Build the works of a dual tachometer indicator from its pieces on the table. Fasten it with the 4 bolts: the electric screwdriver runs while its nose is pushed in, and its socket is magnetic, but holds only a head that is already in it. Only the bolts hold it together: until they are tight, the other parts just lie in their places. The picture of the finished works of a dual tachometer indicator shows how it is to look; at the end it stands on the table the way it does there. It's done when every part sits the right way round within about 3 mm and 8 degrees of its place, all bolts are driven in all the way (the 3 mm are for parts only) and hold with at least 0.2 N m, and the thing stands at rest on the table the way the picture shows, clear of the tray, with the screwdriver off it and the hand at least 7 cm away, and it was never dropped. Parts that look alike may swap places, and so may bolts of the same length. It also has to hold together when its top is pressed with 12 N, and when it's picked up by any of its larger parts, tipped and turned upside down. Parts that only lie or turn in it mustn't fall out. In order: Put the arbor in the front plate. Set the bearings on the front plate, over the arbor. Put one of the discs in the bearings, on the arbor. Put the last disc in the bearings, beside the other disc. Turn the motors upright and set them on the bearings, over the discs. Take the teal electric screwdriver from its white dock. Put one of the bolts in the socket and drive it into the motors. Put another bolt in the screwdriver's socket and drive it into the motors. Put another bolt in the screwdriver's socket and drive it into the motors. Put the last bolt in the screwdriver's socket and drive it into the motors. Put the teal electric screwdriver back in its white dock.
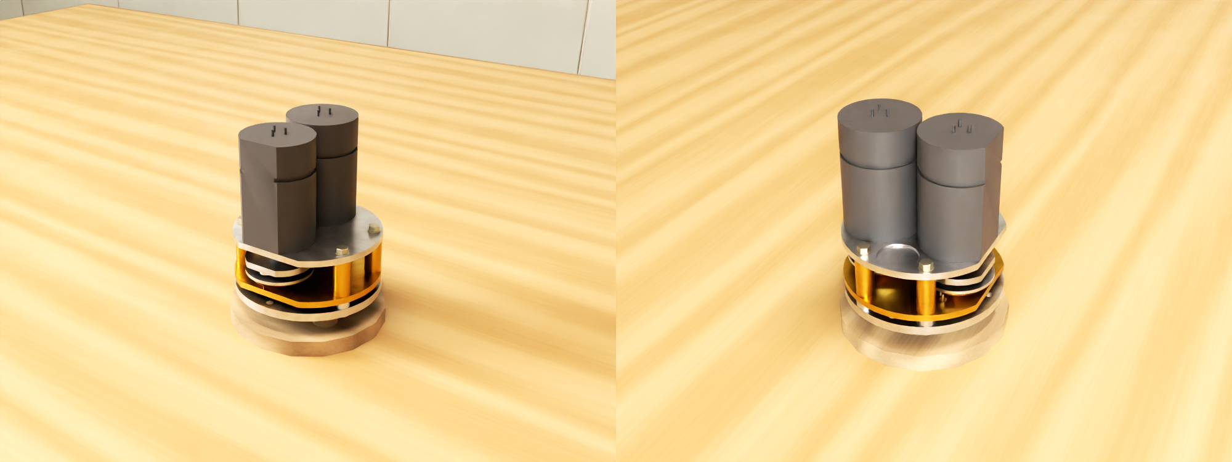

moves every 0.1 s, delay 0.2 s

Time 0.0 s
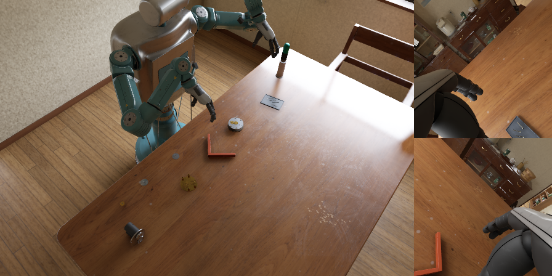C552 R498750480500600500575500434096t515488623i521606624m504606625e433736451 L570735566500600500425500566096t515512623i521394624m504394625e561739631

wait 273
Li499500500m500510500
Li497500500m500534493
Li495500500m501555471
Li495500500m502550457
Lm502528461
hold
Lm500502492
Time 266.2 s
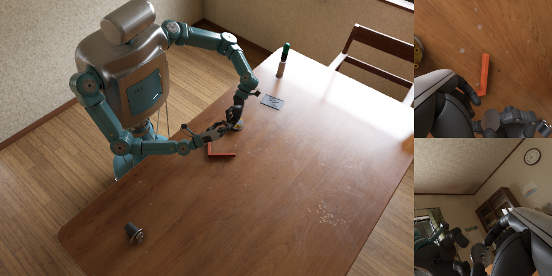C552 R523777487566500575565450443018t516524607i517569607m506545563e406788466 L523777487433500425490401508025t516481607i516425607m506456574e527748593

Ri501496499 L497500498
hold
hold
L500500500
hold
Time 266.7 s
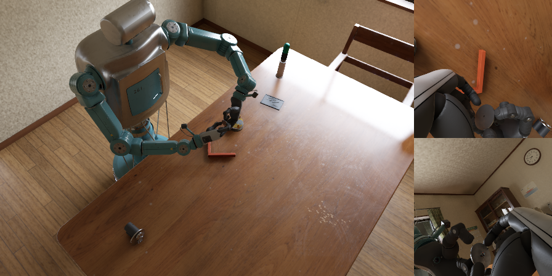C552 R523777487566500575565450443018t516525606i517569608m506545563e406788466 L521777485434499425490401509026t516481607i516425607m506456574e527748593

Rt501504499
Lt501499499i500501500
Lt501495499i500505500
Lt501495500
Li500505500
Li500504500
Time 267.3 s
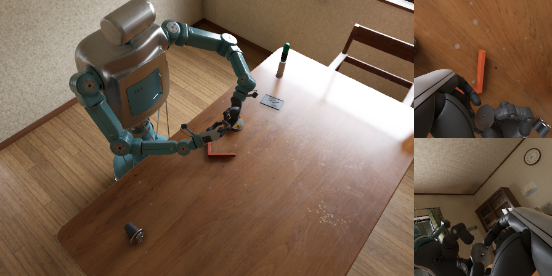C552 R523777487566500575565450443018t516525607i517569608m506545563e406788466 L521777485434499425490401509022t517479606i517427607m506456574e527748593

hold
Li500501500
Lt500500499i501502499m500500499
Lt500499499i501503499m500500497
hold
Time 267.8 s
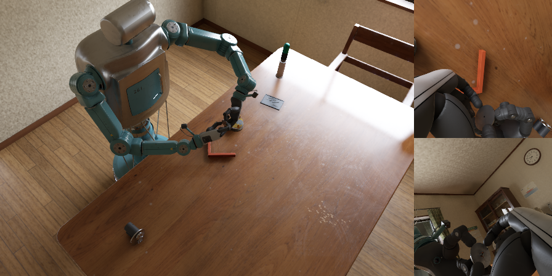C552 R523777487566500575565450443018t516525607i517569608m506545563e406788466 L521777485434499425490401509018t517476607i517431608m506456574e527748593

Lt500497499i500504499m500500497
Li500505499m500500497
Lm500500497
Lm500500497
Lm500500497
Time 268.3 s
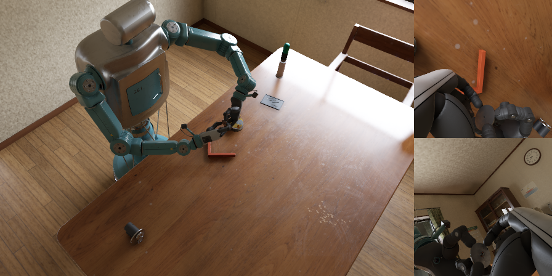C552 R523777487566500575565450443018t517525607i518569608m506545563e406788466 L521777485434499425490401509017t517476606i517431608m506456570e527748593

Lm500500497
Lm500500497
Lm500499498
hold
hold
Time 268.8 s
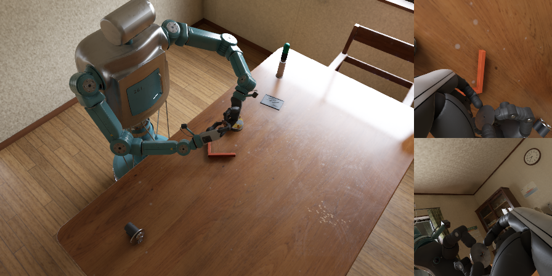C552 R523777487566500575565450443018t517525607i518569608m506545563e406788466 L521777485434499425490401509017t517476606i517431608m506456565e527748593

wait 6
Li501505498
hold
hold
hold
hold
Rt500502499i500498499
Rt499500500i500499500
Rt500499500i500501500
Rt500498500i500502500
Rt500497500i500503500
Rt499495500i499505500m500499503
Rt499494500i499506500m500499506
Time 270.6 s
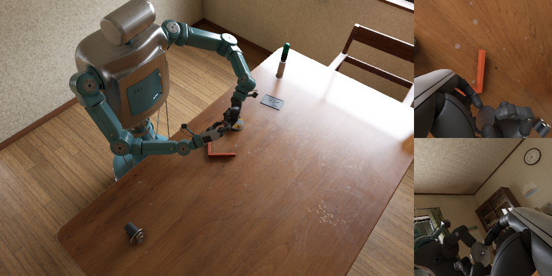C552 R523777487566500575565450443019t516524607i517570608m506545563e406788466 L521777485434499425490401509017t517476606i517432608m506455565e527748593

Rm500500507
Rm500500506
Rm500500506
Rt501500500
hold
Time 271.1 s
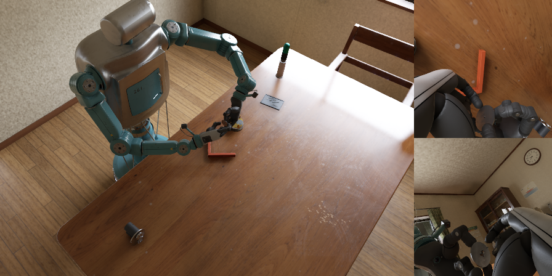C552 R523777487566500575565450443029t515517607i516577608m506544570e406788466 L521777485434499425490401509017t517476606i517432608m506455565e527748593

Lt500498500
hold
hold
R500500499
R498500497
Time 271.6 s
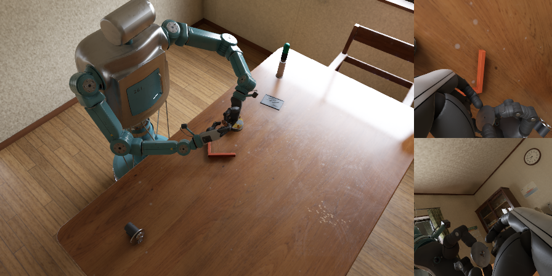C552 R523777487566500575565450443028t516517607i516577608m506544574e406788466 L521777485434499425490401509017t517476607i517432608m506455565e527748593

R495500494
R491500490 L500501500501501500500
R486501484499500501500 L500501501501501499500
R482500478498500502500 L501502502501502496500
R478499473496500504500e477495474 L503503505502503493500
